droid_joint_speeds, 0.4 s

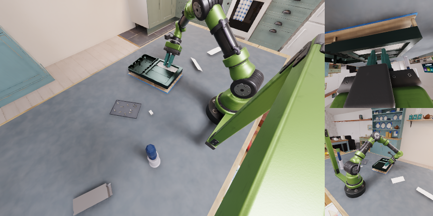R joints 0 48 -33 89 21 105 -3, 425 -42 70, -10 64 -76, -99 -16 0, 17. Camera 27 448 533, 36 -41 -84, -75 -67 0

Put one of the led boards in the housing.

[0.00, 0.00, 0.00, 0.01, 0.00, 0.00, 0.00, 0.66]
